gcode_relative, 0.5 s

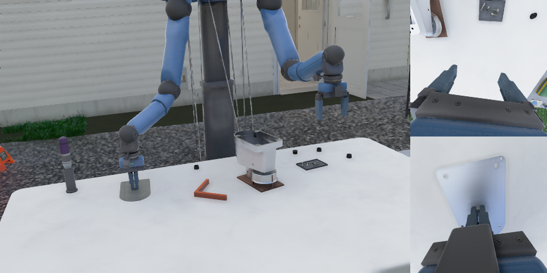R 381 -514 777, 1 0 -100, 11 99 0, 8. L 611 238 1042, 1 0 -100, 0 100 0, 94. Base. Camera 1984 -599 1480, -92 23 -31, 26 96 -6

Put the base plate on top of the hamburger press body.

T1 G91 G1 X-0.2 Y0.2 Z17.3 A0.0 B0.0 C0.0 S0.0
T2 G91 G1 X1.1 Y-9.5 Z-3.5 A-4.3 B1.5 C4.8 S94.0
